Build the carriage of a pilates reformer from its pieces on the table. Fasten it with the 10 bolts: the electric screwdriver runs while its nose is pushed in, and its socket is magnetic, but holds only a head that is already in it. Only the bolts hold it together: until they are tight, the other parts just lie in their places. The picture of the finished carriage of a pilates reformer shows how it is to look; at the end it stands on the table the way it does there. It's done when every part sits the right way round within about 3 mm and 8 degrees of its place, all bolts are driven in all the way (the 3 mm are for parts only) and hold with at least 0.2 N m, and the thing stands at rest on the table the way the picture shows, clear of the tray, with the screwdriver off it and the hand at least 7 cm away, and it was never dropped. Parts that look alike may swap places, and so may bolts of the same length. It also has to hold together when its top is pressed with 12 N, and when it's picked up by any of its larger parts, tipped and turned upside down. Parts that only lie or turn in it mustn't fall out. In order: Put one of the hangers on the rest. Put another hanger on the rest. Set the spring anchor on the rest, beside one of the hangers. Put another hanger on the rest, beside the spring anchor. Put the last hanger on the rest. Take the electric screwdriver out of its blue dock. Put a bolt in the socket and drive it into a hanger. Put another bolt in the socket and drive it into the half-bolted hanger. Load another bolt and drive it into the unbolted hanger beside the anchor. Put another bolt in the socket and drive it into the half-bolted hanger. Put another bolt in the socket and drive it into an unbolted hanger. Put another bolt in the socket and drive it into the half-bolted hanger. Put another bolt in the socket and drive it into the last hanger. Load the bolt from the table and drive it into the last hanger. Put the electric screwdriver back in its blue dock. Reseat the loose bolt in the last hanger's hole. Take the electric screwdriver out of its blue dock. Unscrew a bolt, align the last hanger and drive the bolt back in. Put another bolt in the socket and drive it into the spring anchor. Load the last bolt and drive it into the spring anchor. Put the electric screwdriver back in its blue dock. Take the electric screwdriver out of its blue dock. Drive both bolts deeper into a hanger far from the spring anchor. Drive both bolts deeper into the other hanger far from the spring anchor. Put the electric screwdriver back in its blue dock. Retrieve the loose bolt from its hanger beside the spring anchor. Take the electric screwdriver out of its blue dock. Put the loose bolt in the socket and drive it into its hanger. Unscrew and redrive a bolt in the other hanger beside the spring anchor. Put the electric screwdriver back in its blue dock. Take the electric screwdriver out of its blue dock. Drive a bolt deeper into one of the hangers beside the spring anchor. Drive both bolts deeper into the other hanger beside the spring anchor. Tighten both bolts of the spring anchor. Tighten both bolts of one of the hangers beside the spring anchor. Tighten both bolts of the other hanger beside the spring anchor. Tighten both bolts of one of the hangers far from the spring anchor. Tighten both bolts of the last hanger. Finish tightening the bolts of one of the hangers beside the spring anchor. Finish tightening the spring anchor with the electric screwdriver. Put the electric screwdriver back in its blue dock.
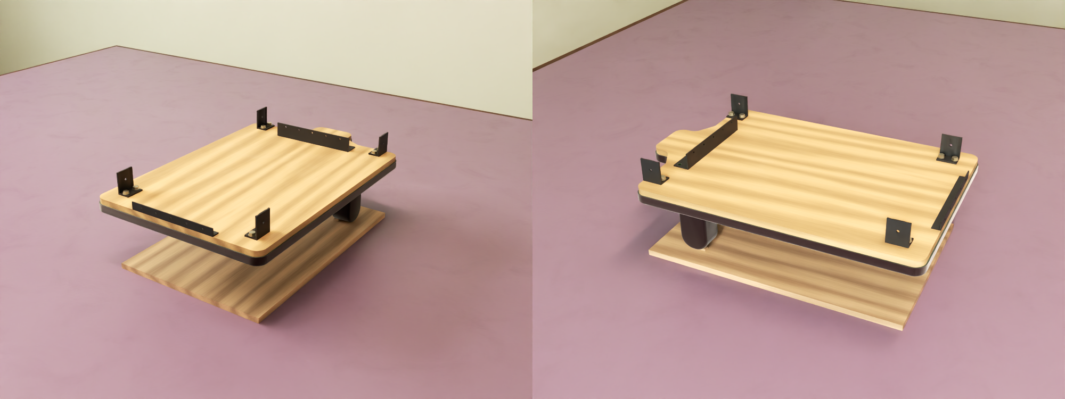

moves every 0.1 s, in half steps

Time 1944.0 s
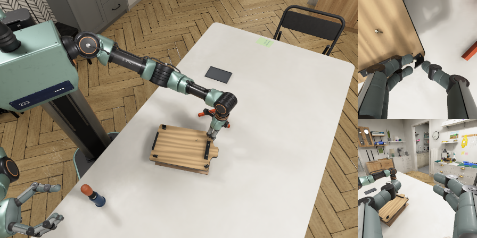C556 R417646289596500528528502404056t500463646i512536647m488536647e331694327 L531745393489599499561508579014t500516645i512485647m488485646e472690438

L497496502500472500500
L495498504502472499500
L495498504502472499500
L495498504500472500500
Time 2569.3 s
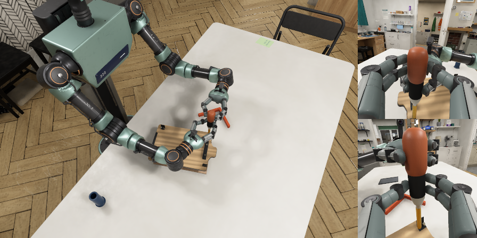C556 R524723393566501575575500434023t500479644i512519646m488519646e416723388 L526710395465500406406499535027t500522645i512478646m488478646e478722489

R498490501 L496492501
hold
L496494501
hold
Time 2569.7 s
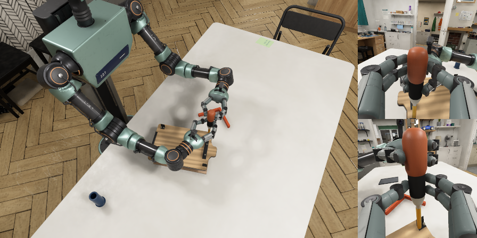C556 R524722393566501575575500434023t500479644i512519646m488519646e416724388 L526709395465500406406498535027t500522645i512478646m488478646e478722489

hold
hold
L498498501
R498500501 L498500501
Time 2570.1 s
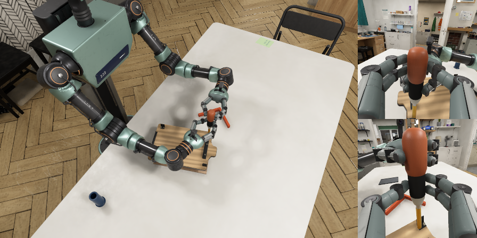C556 R524722393566501575575500434023t500479644i512519646m488519646e416724388 L526709395465500406406499535027t500522645i512478646m488478646e478722489

R498502501 L498504501
R497506502 L497508502
R497510502 L498512501
hold
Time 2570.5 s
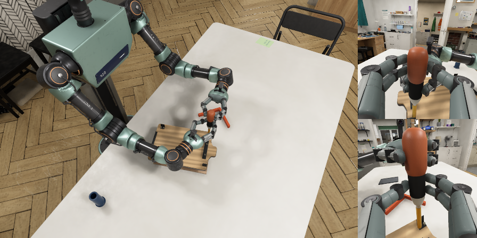C556 R524723393566501575575500434023t500480644i512519646m488519646e416724388 L525710395464500407407499536027t500522645i512478646m488478646e478722489

R500502503 L500504500
R500496503 L498498501
R500492503 L498494501
R500490503 L498494501
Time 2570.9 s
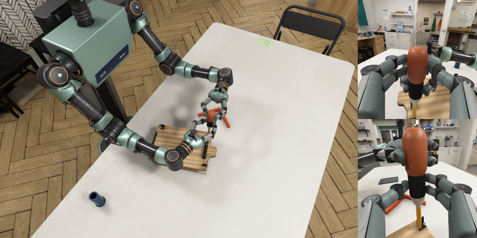C556 R524722393566501575575500434023t500479644i512519646m488519646e416724388 L525710395465500406407499535027t500522645i512478646m488478646e478722489

R497490502 L498494501
L497494500
R497492502
hold
